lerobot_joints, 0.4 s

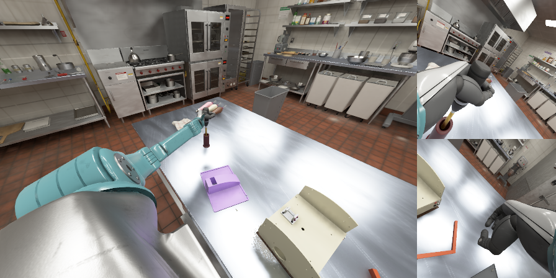R joints 41 41 -28 116 -146 91 -143, 518 -259 207, 0 0 -100, 100 0 0, 2, tips 18 34 106, 18 60 108, 6 44 74. L joints 22 46 1 70 -12 -19 137, 611 634 220, 97 -11 -24, -12 -99 -4, 0, tips 14 -42 121, 21 -43 123, 6 -46 123. Torso joints 318. Base. Head 51 38. Camera 118 68 626, 49 61 -62, 78 -63 0
{"right_j1.pos": 41.4, "right_j2.pos": 41.5, "right_j3.pos": -28.0, "right_j4.pos": 115.7, "right_j5.pos": -145.6, "right_j6.pos": 90.8, "right_j7.pos": -142.9, "right_grip.pos": 3, "right_thumb_x.pos": 17.7, "right_thumb_y.pos": 34.1, "right_thumb_z.pos": 106.4, "right_index_x.pos": 18.1, "right_index_y.pos": 59.6, "right_index_z.pos": 107.8, "right_middle_x.pos": 6.4, "right_middle_y.pos": 43.5, "right_middle_z.pos": 73.9, "left_j1.pos": 21.6, "left_j2.pos": 46.1, "left_j3.pos": 1.3, "left_j4.pos": 69.7, "left_j5.pos": -11.9, "left_j6.pos": -19.2, "left_j7.pos": 136.6, "left_grip.pos": 0, "left_thumb_x.pos": 13.6, "left_thumb_y.pos": -41.7, "left_thumb_z.pos": 121.2, "left_index_x.pos": 20.9, "left_index_y.pos": -43.4, "left_index_z.pos": 123.1, "left_middle_x.pos": 5.8, "left_middle_y.pos": -46.3, "left_middle_z.pos": 122.7, "t1.pos": 318.3, "forward.pos": 0.0, "left.pos": 0.0, "turn_left.pos": 0.0, "pan.pos": 51.3, "tilt.pos": 38.3}

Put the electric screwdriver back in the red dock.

{"right_j1.pos": 41.4, "right_j2.pos": 41.5, "right_j3.pos": -28.0, "right_j4.pos": 115.8, "right_j5.pos": -145.6, "right_j6.pos": 90.8, "right_j7.pos": -142.9, "right_grip.pos": 2, "right_thumb_x.pos": 17.7, "right_thumb_y.pos": 34.9, "right_thumb_z.pos": 106.9, "right_index_x.pos": 18.1, "right_index_y.pos": 59.2, "right_index_z.pos": 107.9, "right_middle_x.pos": 6.3, "right_middle_y.pos": 43.8, "right_middle_z.pos": 73.4, "left_j1.pos": 23.5, "left_j2.pos": 36.8, "left_j3.pos": 8.3, "left_j4.pos": 59.4, "left_j5.pos": -21.8, "left_j6.pos": -9.2, "left_j7.pos": 134.3, "left_grip.pos": 0, "left_thumb_x.pos": 28.7, "left_thumb_y.pos": -70.1, "left_thumb_z.pos": 105.4, "left_index_x.pos": 16.0, "left_index_y.pos": -11.8, "left_index_z.pos": 99.2, "left_middle_x.pos": 5.0, "left_middle_y.pos": -38.3, "left_middle_z.pos": 117.4, "t1.pos": 318.3, "forward.pos": 0.0, "left.pos": 0.2, "turn_left.pos": 0.0, "pan.pos": 51.2, "tilt.pos": 38.3}
